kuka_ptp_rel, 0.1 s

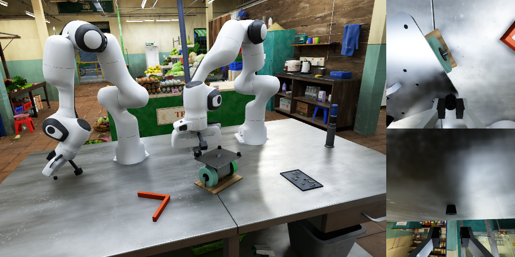R joints -26 19 -39 155 -141 25 4, 163 -705 43, -16 -62 -76, 97 -26 0, 27. L joints 48 20 4 123 -2 37 54, 412 -88 138, 1 0 -100, 0 -100 0, 14. Camera 1300 -318 541, -92 23 -31, 25 97 -5

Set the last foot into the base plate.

R: PTP_REL {A1 -0.04, A2 0.19, A3 0.14, A4 -0.07, A5 -0.06, A6 0.04, A7 0.22}
L: GRIP(0.0)
